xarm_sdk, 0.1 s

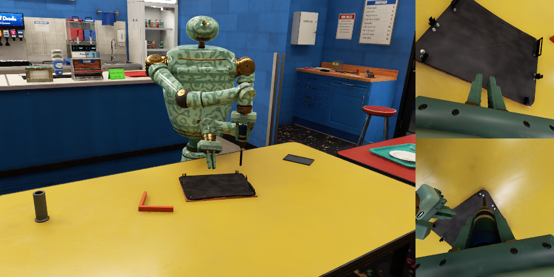R 464 129 197, 2 -1 -100, 33 94 0, 36. L 445 -5 57, 66 -1 -75, 18 -97 17, 12. Base. Camera 1896 -332 661, -93 19 -30, 19 98 3
right.set_servo_cartesian([464.2, 129.4, 196.8, 179.9, 1.3, 160.5])
right.set_gripper_position(279)
left.set_servo_cartesian([445.4, -5.2, 57.0, 167.3, -39.3, 18.8])
left.set_gripper_position(92)
base.move(0.0, 0.0, 0.0)

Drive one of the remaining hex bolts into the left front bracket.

right.set_servo_cartesian([464.2, 129.3, 197.6, 179.9, 1.4, 160.5])
right.set_gripper_position(0)
left.set_servo_cartesian([413.1, 38.3, 58.9, 161.3, -34.2, 29.9])
base.move(-0.2, 0.1, 0.0)
